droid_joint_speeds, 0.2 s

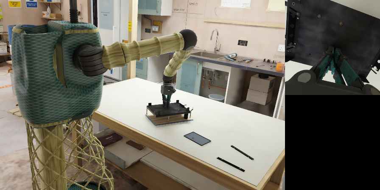R joints 104 15 47 96 103 52 -9, 728 6 95, 0 -3 -100, -98 18 0, 6. Torso joints 736. Base. Camera -386 -1391 800, 51 79 -34, 85 -53 4

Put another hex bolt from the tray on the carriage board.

[0.00, 0.00, 0.00, 0.00, 0.00, 0.00, 0.00, 0.81, 0.000, 0.000, 0.000, 0.00]
